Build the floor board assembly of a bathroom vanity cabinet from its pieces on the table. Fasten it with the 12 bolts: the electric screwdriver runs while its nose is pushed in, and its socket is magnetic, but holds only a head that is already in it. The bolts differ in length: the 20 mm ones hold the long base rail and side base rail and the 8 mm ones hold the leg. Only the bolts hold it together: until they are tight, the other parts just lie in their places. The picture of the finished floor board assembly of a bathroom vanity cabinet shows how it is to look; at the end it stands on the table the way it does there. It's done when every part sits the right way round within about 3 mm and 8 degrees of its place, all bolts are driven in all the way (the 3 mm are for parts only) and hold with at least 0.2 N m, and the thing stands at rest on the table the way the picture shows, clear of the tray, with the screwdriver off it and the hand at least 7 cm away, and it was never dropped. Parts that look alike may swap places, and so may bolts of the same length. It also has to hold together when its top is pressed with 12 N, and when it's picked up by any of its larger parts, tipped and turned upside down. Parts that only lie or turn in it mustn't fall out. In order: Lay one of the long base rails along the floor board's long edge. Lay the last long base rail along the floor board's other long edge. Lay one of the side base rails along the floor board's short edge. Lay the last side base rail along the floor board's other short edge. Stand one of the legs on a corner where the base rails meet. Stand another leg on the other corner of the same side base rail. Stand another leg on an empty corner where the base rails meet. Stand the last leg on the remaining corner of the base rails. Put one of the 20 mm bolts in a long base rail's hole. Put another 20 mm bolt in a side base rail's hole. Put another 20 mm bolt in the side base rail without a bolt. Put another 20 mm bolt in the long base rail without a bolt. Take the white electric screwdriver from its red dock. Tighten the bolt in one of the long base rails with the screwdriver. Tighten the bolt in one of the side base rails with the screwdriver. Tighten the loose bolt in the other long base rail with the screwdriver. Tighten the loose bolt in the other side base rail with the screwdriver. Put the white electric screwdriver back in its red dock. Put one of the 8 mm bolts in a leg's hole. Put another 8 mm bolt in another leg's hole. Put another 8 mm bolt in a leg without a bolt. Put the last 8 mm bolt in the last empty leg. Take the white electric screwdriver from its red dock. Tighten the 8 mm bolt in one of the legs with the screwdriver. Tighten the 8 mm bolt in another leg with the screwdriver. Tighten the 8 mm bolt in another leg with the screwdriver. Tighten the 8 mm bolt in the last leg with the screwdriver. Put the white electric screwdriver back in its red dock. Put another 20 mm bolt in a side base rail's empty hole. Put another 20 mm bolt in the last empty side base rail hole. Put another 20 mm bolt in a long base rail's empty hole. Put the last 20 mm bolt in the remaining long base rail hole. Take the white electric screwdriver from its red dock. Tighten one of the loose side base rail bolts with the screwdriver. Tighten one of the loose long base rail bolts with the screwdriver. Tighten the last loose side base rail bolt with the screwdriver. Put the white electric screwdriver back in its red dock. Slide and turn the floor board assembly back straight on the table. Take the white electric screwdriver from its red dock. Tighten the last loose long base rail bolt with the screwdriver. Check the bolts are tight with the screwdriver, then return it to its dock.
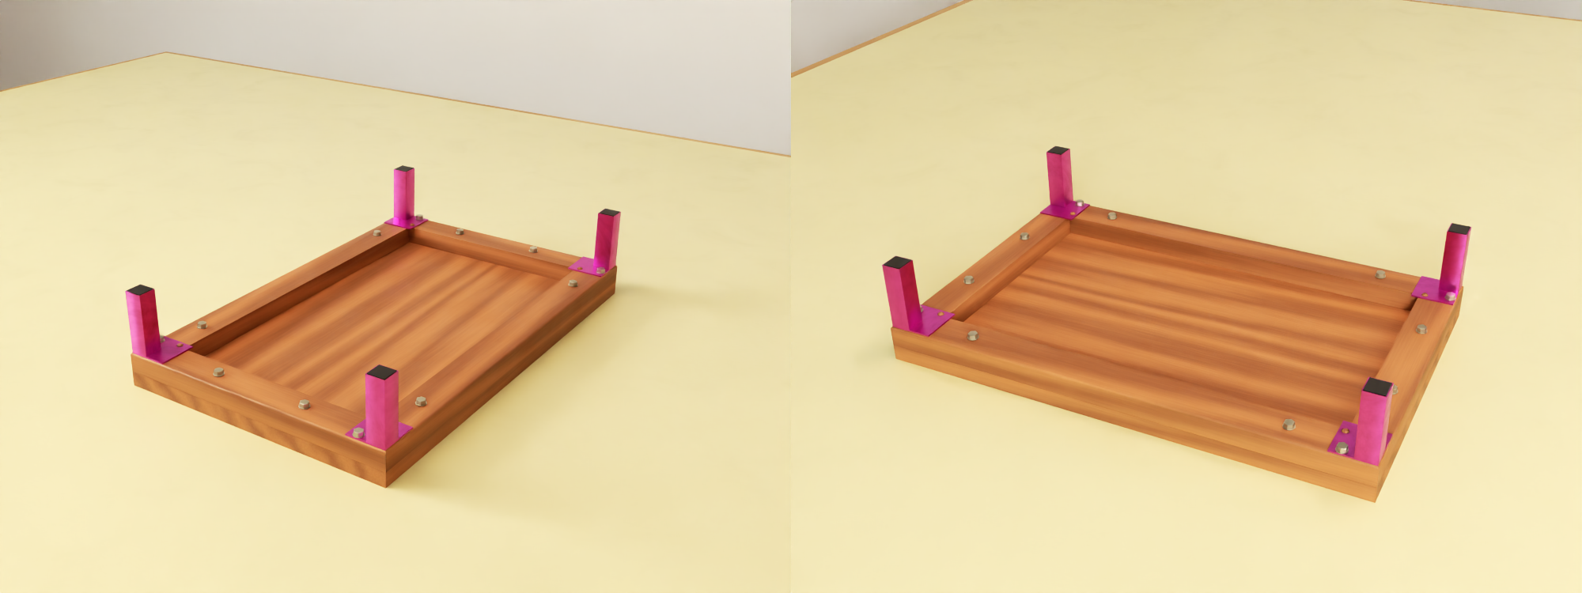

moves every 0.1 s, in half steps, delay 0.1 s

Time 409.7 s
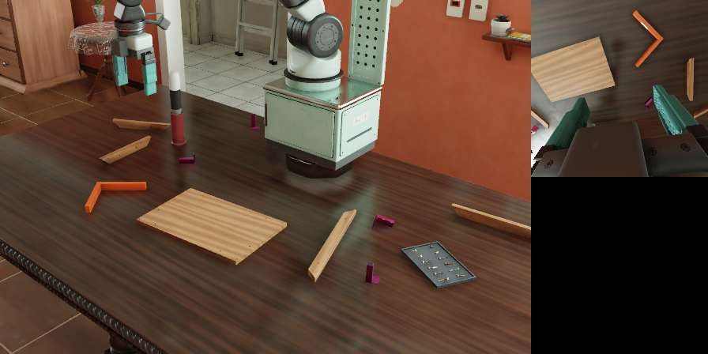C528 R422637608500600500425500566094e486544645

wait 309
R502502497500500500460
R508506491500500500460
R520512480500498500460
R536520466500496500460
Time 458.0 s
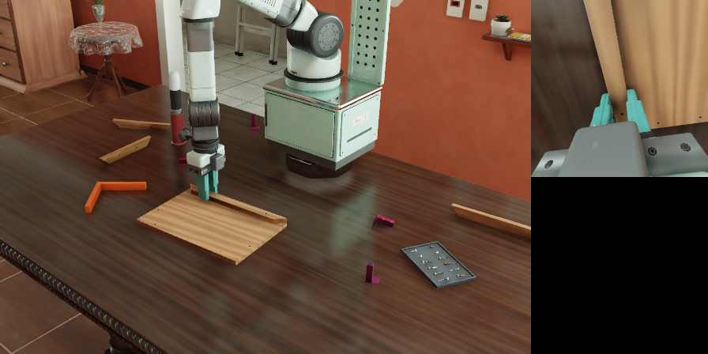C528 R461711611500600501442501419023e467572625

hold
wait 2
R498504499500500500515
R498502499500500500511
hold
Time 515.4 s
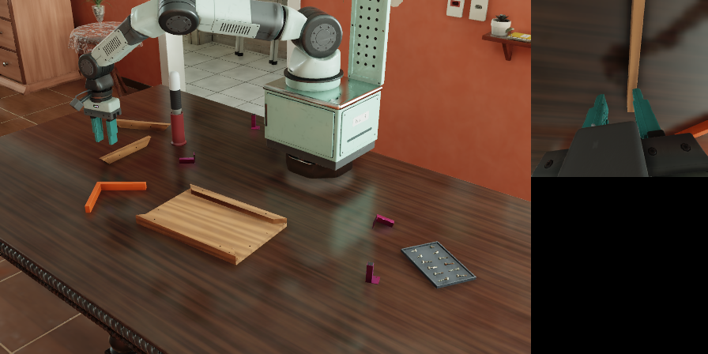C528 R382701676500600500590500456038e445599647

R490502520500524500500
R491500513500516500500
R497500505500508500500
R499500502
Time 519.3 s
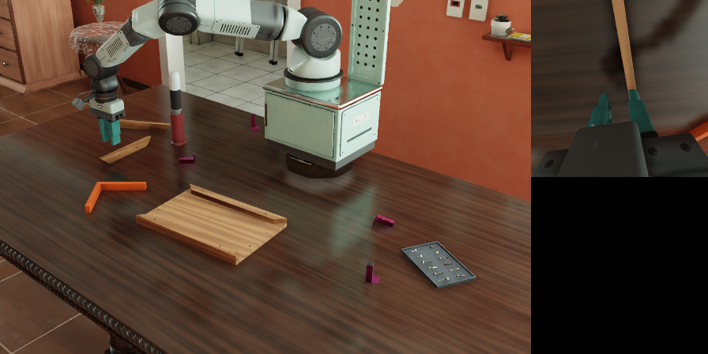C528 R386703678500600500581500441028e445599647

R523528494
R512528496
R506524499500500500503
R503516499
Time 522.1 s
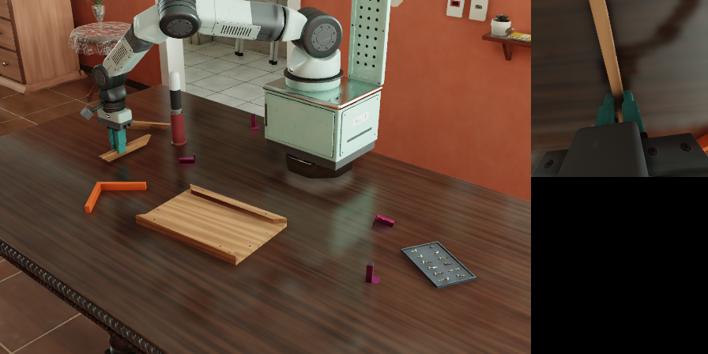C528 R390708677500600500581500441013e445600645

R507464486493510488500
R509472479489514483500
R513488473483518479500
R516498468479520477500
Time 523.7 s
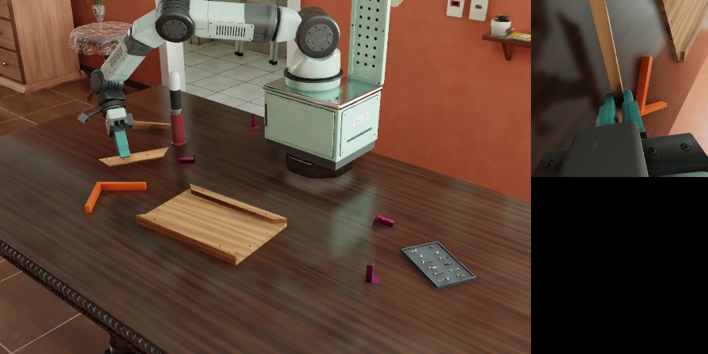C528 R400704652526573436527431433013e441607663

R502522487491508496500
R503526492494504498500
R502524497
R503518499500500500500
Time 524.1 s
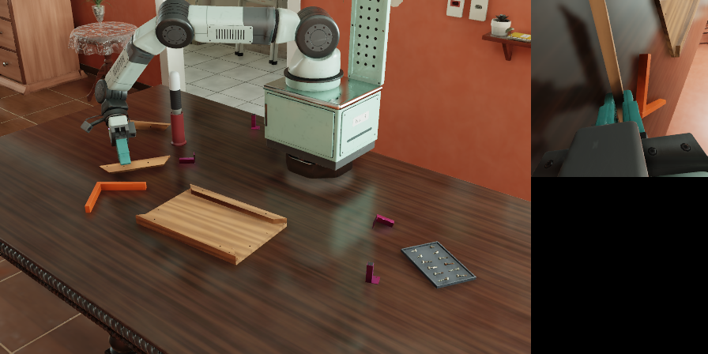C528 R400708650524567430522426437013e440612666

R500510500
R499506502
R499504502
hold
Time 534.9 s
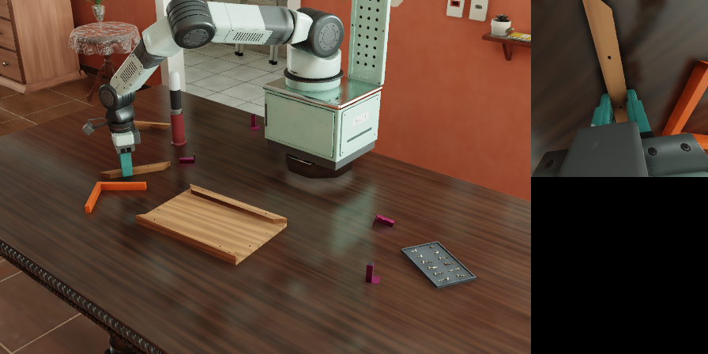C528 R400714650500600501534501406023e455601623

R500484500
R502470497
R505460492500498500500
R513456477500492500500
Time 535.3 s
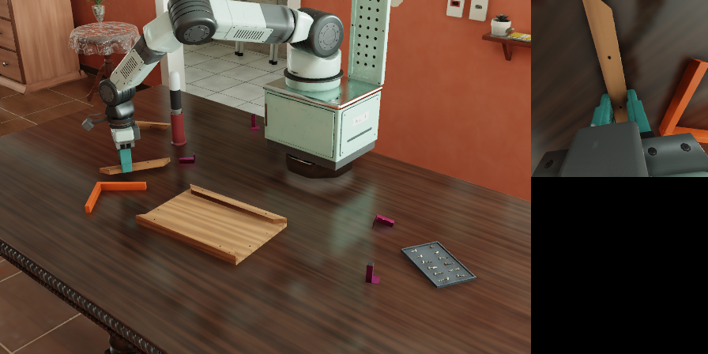C528 R401709650500600501535501406023e455598623

R521458461500488500500
R531470441500482500500e540470461
R539482425500478500500
R546492415501474498500
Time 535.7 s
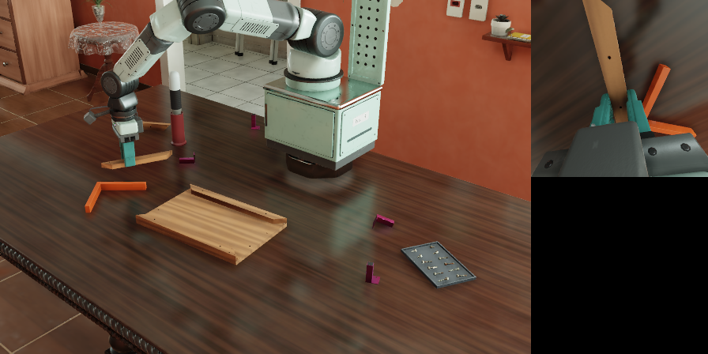C528 R405702640499600500544501410023e461591618

R546496415501474498500
R549500415498474499500
R550498416498474499500
R552496417500474500500
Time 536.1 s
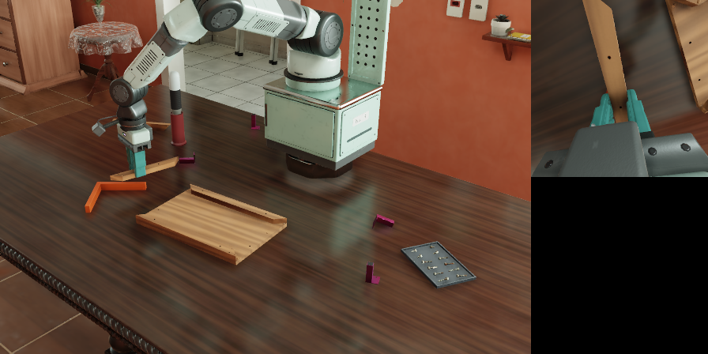C528 R415701622499600500560500420023e471587609

R549496415500472500500
R547496416500474500500
R545496420500476500500
R538504431500480500500
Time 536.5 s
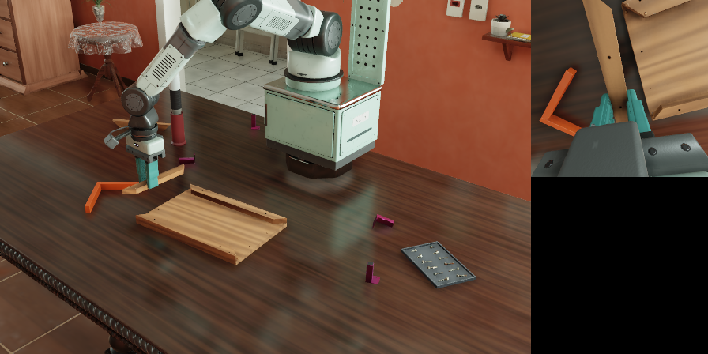C528 R425700605499600500574501433023e481584602

R529512445500484500500
R518518469500490500500
R510520480500494500500
R504518493
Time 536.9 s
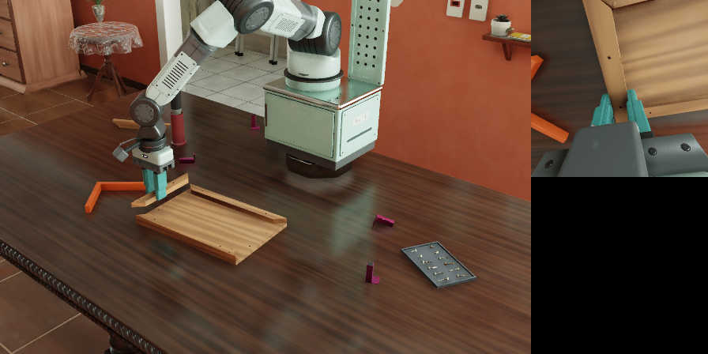C528 R431703595499600500581501441023e487585597

R501514498
R499508502
hold
R500500500
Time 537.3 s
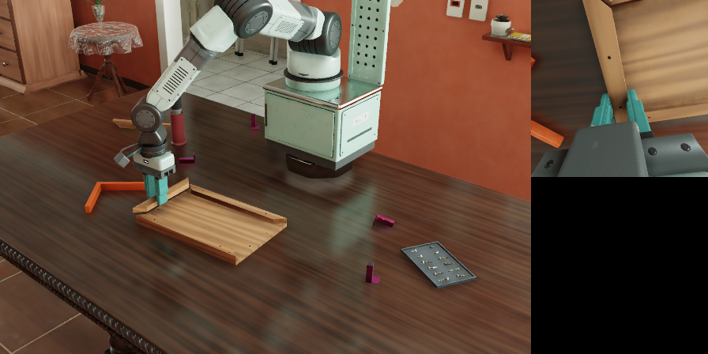C528 R431705595499600500581501441023e487587597

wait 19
R499500502
R499502504
R500504507
R502506508
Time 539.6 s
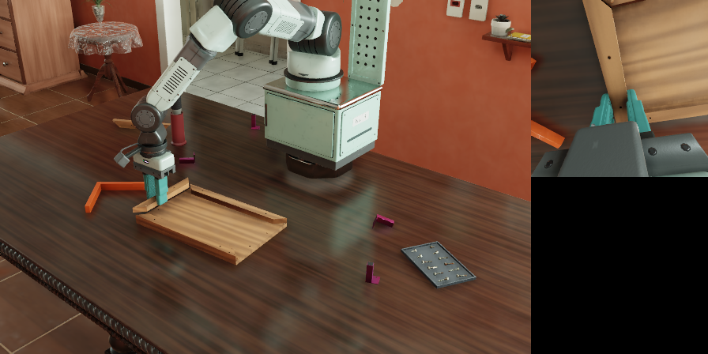C528 R431706595499600500581501441023e486587597

R500510507
R501514503
R502516501
R502514501
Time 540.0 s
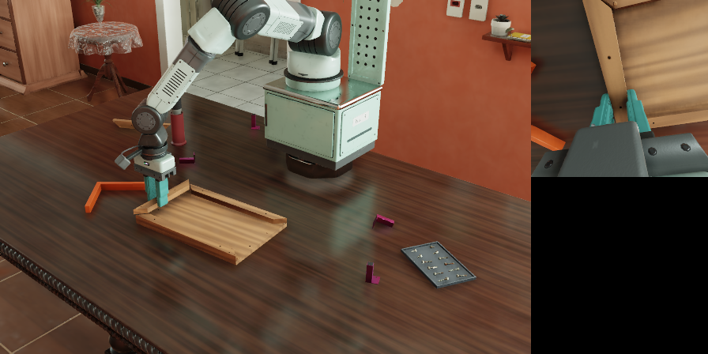C528 R431708596499600500581501441023e485588597

R502510501
R503506499
R504502498
R502502497
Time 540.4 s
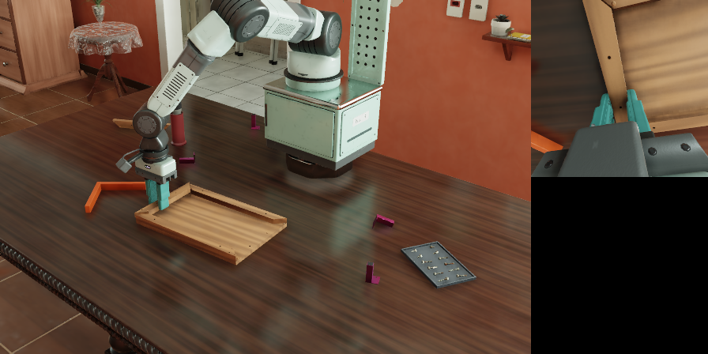C528 R431710596499600500581501441023e485590597

hold
R501504498
R501504498
R500504500
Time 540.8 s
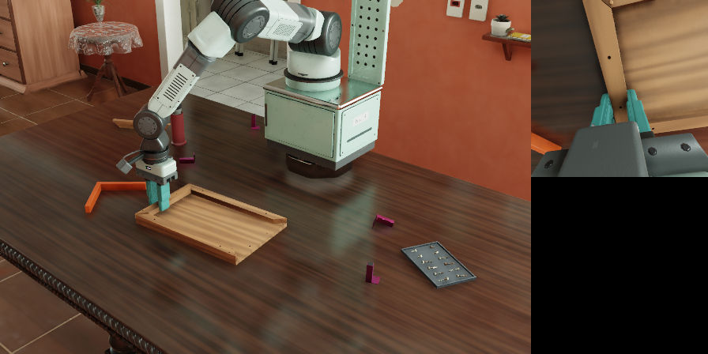C528 R432710596499600500581501441023e485590597

R498502499
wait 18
R500502500
hold
hold
R501504498
hold
R503502499e505504496
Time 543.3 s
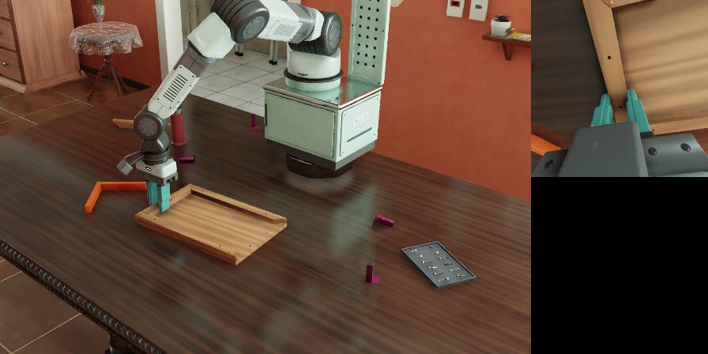C528 R432711596499600501581501441023e485590596

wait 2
R501502498
hold
R501502498498500499515
R499500497498500499511
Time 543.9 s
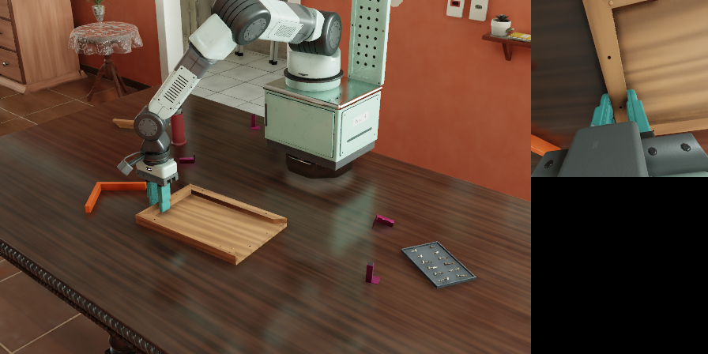C528 R432711596499600501581501441023e486591596

R498498499
hold
R499498502
hold
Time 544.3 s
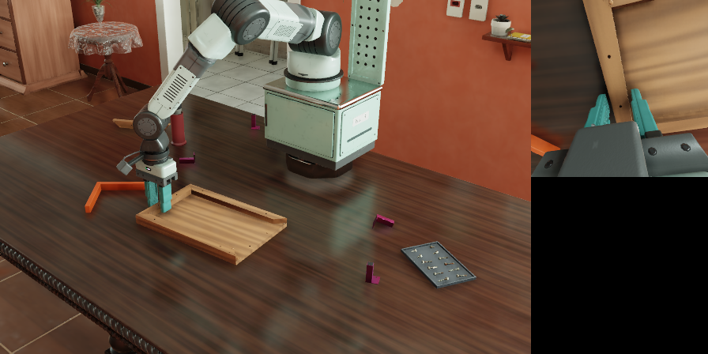C528 R432711596500600500581500441034e485591596

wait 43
R500496500
R499490502
R499480504
R498472511500502500500
R493466522500506500504
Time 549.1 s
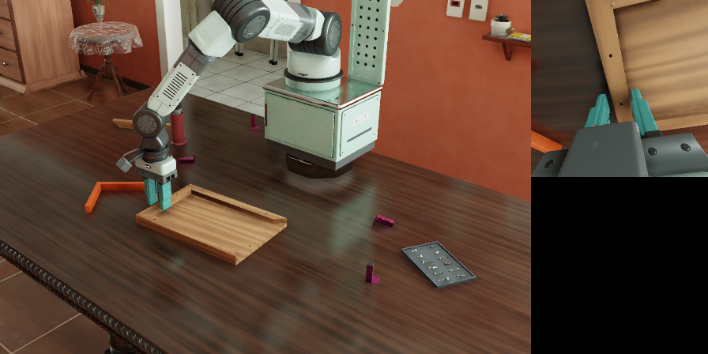C528 R432709596499600500581500441034e485589597

R484466542500510500500
R479474565500514500500
R473486585500520500500
R469496599500522500500
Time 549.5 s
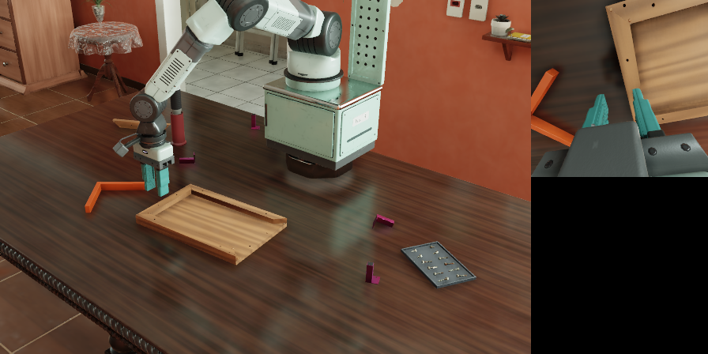C528 R429702604499600500577500436038e484583600

R469500602500522500500
R471500603500524500500
R474500602500524500500
R473498607500524500500
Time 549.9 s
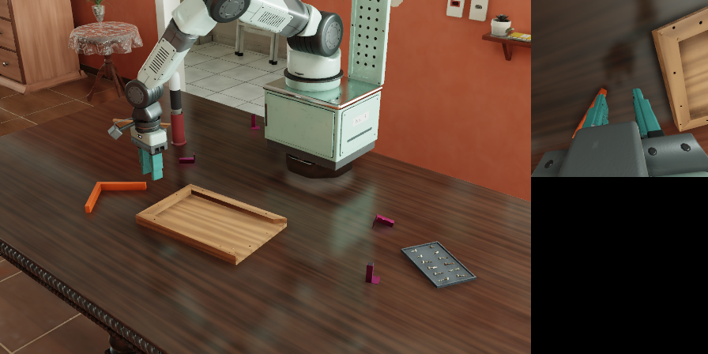C528 R423702625499600500565500424038e474581609

R472498606500524500500
R470498605501524498500e457512544
R470498605503524499500
R469498602502522501500
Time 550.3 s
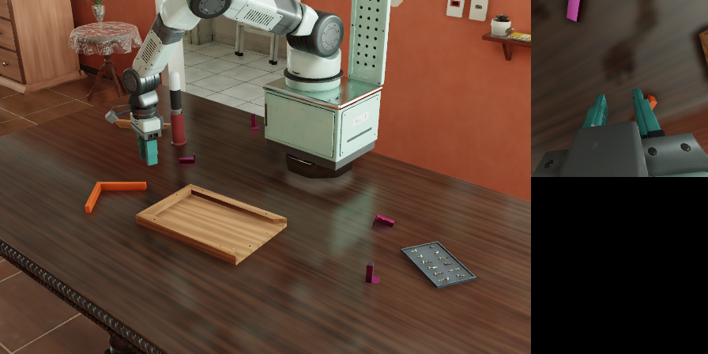C528 R417701647500600500551500414038e464582620

R469498606500524500500
R468500603500522500500
R469500606500524500500
R468500608500524500500
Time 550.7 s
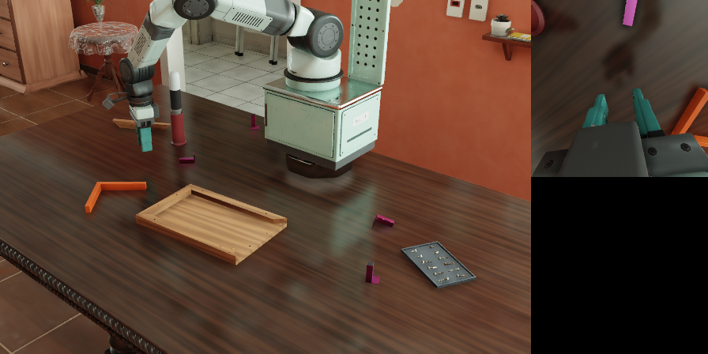C528 R411701669500600500537500407038e455585631

R470500605500524500500
R469500609502524501500
R473500604502524501500
R473500600499522502500
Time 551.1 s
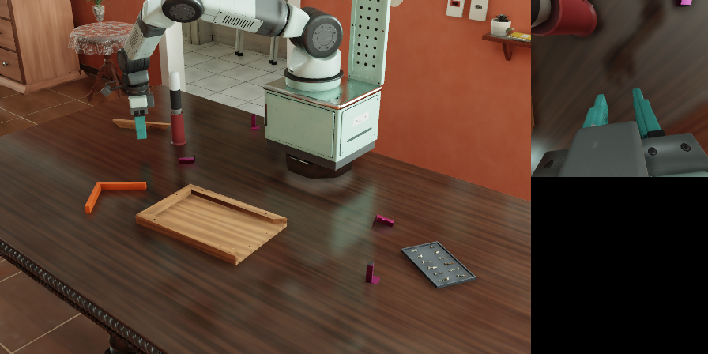C528 R405701691500600501520501402038e448591645

R473502604499524502500
R470502605500524500500e477544571
R471500603500522500500
R471498603500522500500
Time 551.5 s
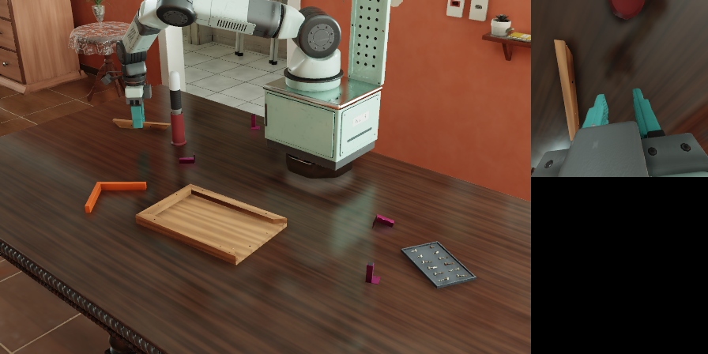C528 R399701712500600500503500400038e443598660

R470498600502524501500
R470498597502522501500
R474498588499520502500
R478496574499516502500
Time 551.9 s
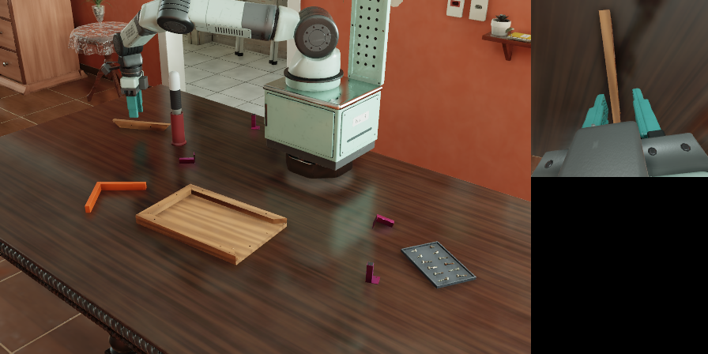C528 R393701733500600501487501401038e441607677

R485498552500512500500
R490500529502506501500
R496500514
R498500503
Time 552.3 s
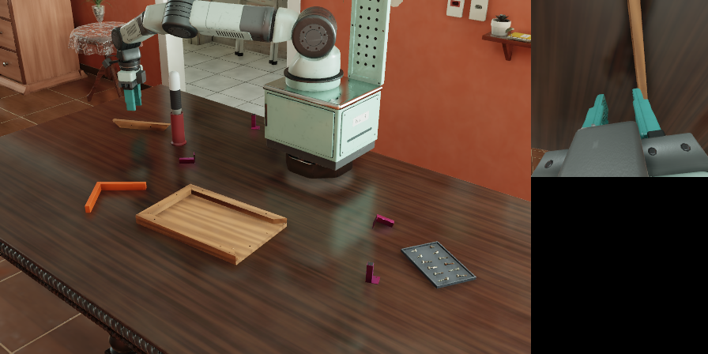C528 R390700745500600500478501402038e442613689

hold
hold
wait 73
R499502497500502500495
R501504491
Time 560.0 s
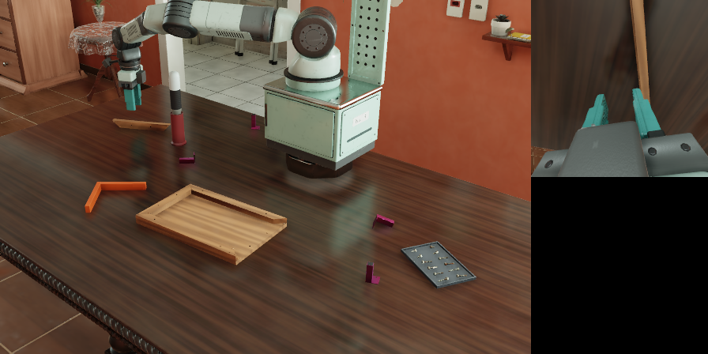C528 R390700745500600501478501402038e442613689

R502506482
R502510471500498500495
R504516462
R503524459
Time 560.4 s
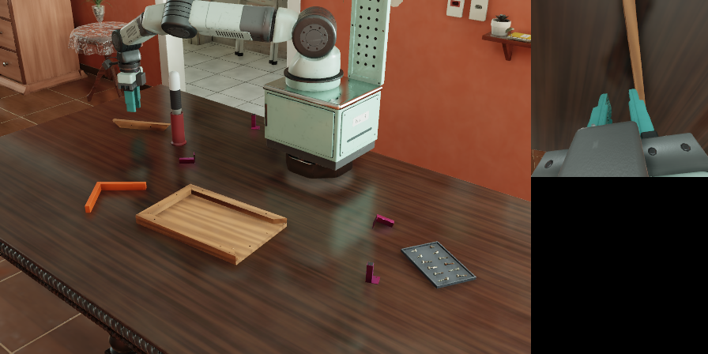C528 R390702742500600501477501403028e441612686

R502528463
R502528475
R502524489
R499520497498500499503
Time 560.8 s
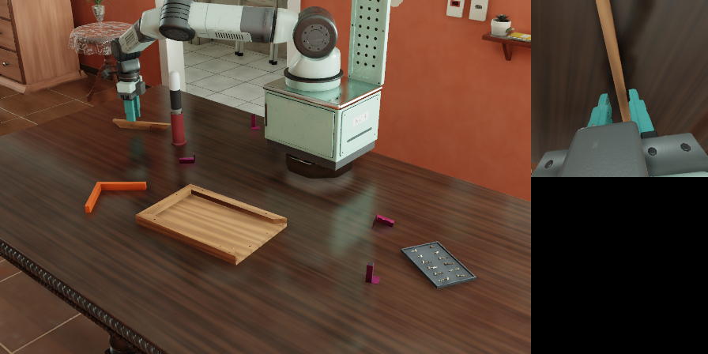C528 R390707735500600501478501402028e440613681

R498516499
R498512499500500500495
hold
hold
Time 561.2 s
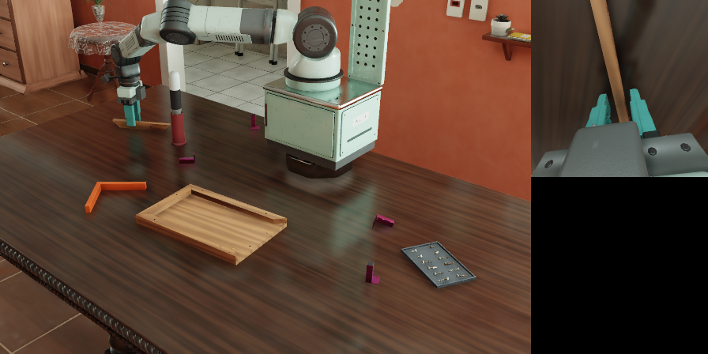C528 R390710734500600500478500402031e440615681

R500500500500500500495
R500500500500500500495
R500500500500500500495
R500500500500500500495
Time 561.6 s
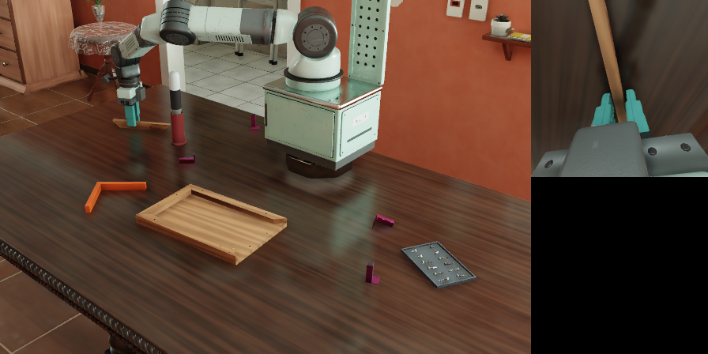C528 R390711734500600500478500402021e440616681

R500500500500500500495
R500500500500500500495
R500500500500500500496
hold
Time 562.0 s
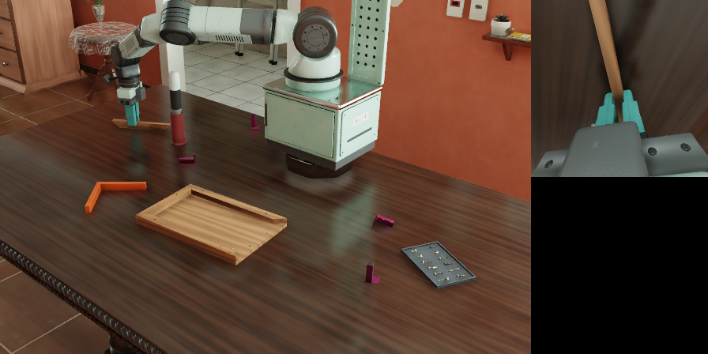C528 R390711734500600500478501402013e440616681

R500500500500500500496
R500500500500500500504
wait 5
R500490500
R501478498
R502466494497496501500e499478487
R502462487497490501500
R503466478494482501500
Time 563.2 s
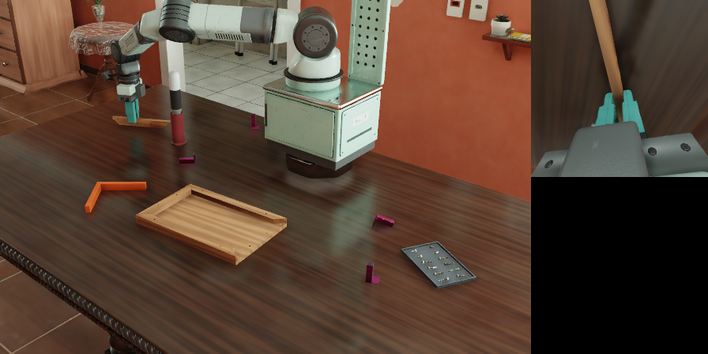C528 R390707734500600500479500402013e440613680

R505476470493474500500
R507488467490468501500
R508496462488464500500
R508500458487462498500
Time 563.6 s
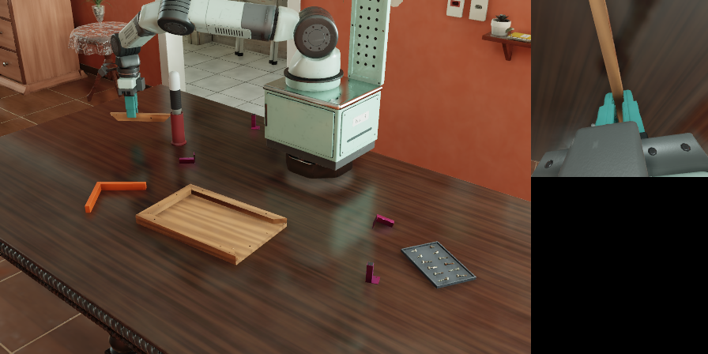C528 R391702728499600495496495400013e441607677

R510502456487462498500
R510502456488464497500
R510502456488462497500
R510500459488462497500
